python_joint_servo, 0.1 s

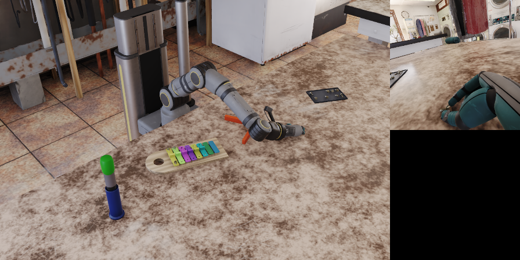R joints 0 41 0 75 73 69 -44, 567 194 11, -39 75 -54, 87 49 6, 4, tips 13 27 104, 13 51 105, 5 37 62. Torso joints 260. Base. Camera 1343 -957 967, -63 52 -58, 66 75 -3
arm.servo_j([0.008, 0.711, -0.003, 1.303, 1.280, 1.211, -0.763])
arm.gripper.move(0.004)
arm.move_thumb(0.013, 0.027, 0.104)
arm.move_index(0.013, 0.051, 0.105)
arm.move_middle(0.005, 0.037, 0.062)
torso.move(0.260)
base.move(0.000, 0.000, 0.000)

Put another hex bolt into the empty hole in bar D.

arm.servo_j([0.009, 0.711, -0.002, 1.304, 1.282, 1.210, -0.766])
arm.gripper.move(0.003)
arm.move_thumb(0.012, 0.029, 0.104)
arm.move_index(0.013, 0.050, 0.105)
arm.move_middle(0.005, 0.036, 0.063)
